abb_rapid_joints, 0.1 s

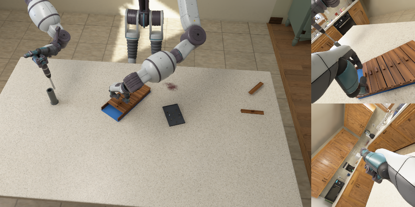R joints 88 74 -115 115 -36 -65 -146, 698 -429 353, 92 40 0, 40 -92 0, 0, tips 71 123 96, 33 57 70, 7 45 70. L joints 63 18 -66 70 89 -75 -75, 662 -68 89, 2 -1 -100, 43 90 0, 16, tips 24 -32 133, 26 -84 135, 9 -54 92. Torso joints 559. Base. Camera 1721 210 1376, -63 -4 -77, -8 100 1
T_ROB_R: MoveAbsJ [88.1,74.0,-115.3,115.2,-36.0,-64.9,-146.2], vmax, fine, tool0;
T_ROB_R: g_MoveTo 0.0;
T_ROB_R: Set_thumb [71.4,123.4,96.3];
T_ROB_R: Set_index [33.1,56.9,70.4];
T_ROB_R: Set_middle [7.0,45.0,69.7];
T_ROB_L: MoveAbsJ [63.1,17.6,-66.4,69.8,89.5,-75.1,-75.5], vmax, fine, tool0;
T_ROB_L: g_MoveTo 16.2;
T_ROB_L: Set_thumb [24.0,-32.4,132.9];
T_ROB_L: Set_index [25.9,-83.9,135.1];
T_ROB_L: Set_middle [8.9,-54.2,92.3];
Set_torso [559.4];
Set_base [0.0,0.0,0.0];

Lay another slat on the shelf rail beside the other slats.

T_ROB_R: MoveAbsJ [88.3,74.2,-115.3,115.4,-35.6,-64.7,-146.7], vmax, fine, tool0;
T_ROB_R: Set_thumb [71.3,123.4,96.4];
T_ROB_R: Set_index [33.3,58.6,69.4];
T_ROB_R: Set_middle [7.8,47.8,68.0];
T_ROB_L: MoveAbsJ [60.4,23.3,-64.4,76.1,87.4,-70.5,-67.4], vmax, fine, tool0;
T_ROB_L: g_MoveTo 16.3;
T_ROB_L: Set_thumb [24.0,-32.5,132.9];
T_ROB_L: Set_index [25.8,-84.1,134.9];
T_ROB_L: Set_middle [8.9,-54.1,92.4];
Set_base [0.1,-0.1,0.0];
